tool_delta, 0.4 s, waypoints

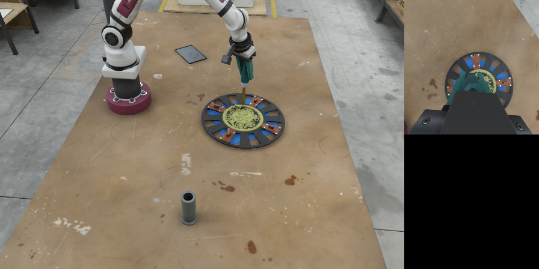R 160 647 991, 24 94 25, 71 1 -70, 28. Camera 1563, 0 69 72, 100 0 0

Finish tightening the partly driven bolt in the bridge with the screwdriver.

R499500504499499499473
